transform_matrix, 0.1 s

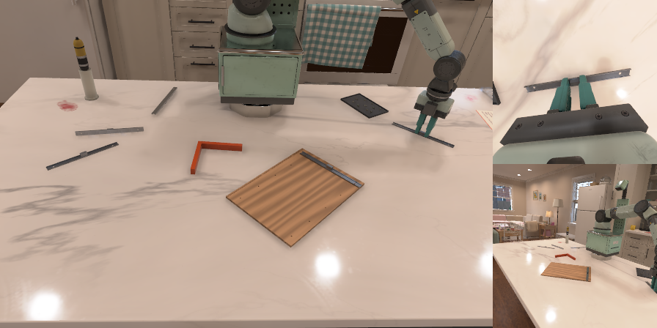R 181 538 18, 0 0 -100, 66 75 1, 20. Camera 1155 -93 649, -78 5 -62, 3 100 4
matrix: -0.753 0.659 0.002 0.181 0.659 0.753 0.005 0.538 0.001 0.005 -1.000 0.018; gripper: 0.020

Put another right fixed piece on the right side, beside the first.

matrix: -0.752 0.659 0.002 0.181 0.659 0.752 0.004 0.538 0.001 0.005 -1.000 0.018; gripper: 0.010
